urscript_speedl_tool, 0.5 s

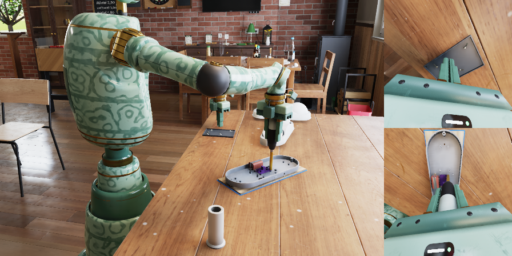R 270 396 1059, 0 100 0, 72 0 -70, 30. L 128 503 1533, 3 100 1, 48 0 -88, 2. Base. Camera 542, -1 32 95, 100 2 0

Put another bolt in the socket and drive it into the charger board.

speedl(in_tool([0.001, -0.007, -0.022, -0.06, -0.01, 0.00]), a=5) # right
rq_move(255) # right
speedl(in_tool([0.000, 0.000, 0.000, 0.00, 0.00, 0.00]), a=5) # left
rq_move(254) # left
set_base([0.000, 0.000, 0.000])
